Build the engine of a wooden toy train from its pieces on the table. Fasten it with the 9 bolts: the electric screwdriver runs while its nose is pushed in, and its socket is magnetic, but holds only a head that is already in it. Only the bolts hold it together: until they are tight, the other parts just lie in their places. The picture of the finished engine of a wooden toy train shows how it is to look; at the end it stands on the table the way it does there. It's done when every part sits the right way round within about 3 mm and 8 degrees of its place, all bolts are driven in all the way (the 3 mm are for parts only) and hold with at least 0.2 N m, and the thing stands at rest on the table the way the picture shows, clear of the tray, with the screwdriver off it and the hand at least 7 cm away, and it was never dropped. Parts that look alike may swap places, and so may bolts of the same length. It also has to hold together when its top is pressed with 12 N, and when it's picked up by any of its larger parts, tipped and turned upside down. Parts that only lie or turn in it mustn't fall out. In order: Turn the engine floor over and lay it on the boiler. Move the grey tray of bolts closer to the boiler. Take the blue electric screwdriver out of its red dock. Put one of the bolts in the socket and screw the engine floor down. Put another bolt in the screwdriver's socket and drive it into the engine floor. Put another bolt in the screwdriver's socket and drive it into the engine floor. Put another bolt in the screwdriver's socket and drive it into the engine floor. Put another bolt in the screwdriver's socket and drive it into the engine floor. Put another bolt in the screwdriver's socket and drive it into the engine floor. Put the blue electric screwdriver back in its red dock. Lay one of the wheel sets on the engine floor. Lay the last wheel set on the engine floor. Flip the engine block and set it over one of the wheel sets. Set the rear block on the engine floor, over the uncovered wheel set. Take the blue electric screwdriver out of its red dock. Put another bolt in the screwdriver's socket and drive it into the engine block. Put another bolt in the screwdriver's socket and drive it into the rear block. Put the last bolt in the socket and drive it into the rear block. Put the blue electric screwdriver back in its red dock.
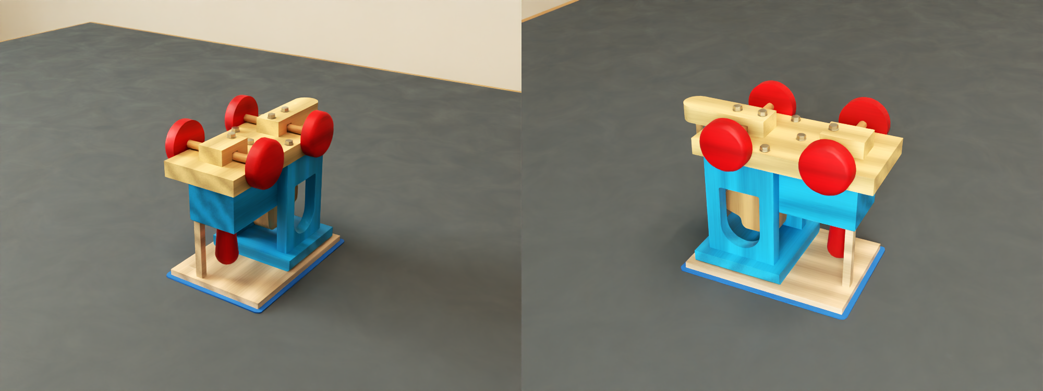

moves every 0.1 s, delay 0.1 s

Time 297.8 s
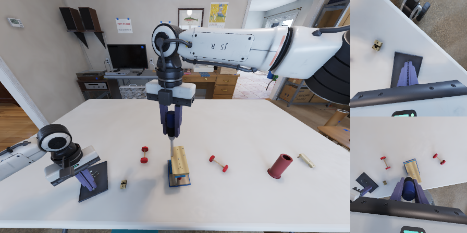C533 R496568327500600500594500465030e562508292 L417625310500600501431501428002e371568251

hold
R500508500
hold
hold
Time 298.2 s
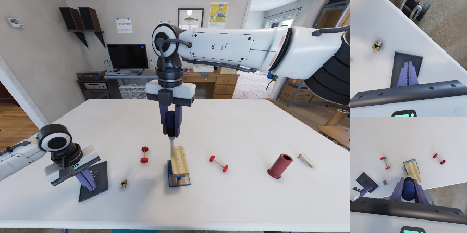C533 R496568327500600500594500465030e562508292 L417624310500600501431501428002e371568251

Re502508503
R501508501
R501508501 L500499500
L500496500
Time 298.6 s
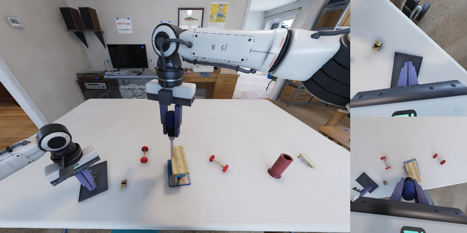C533 R496568327499600500594500465030e563509292 L417624310501600501431501428002e371568251

R500509500 L503490502
L509484503500499499500
L523481503501495494500
L536480504501490489500
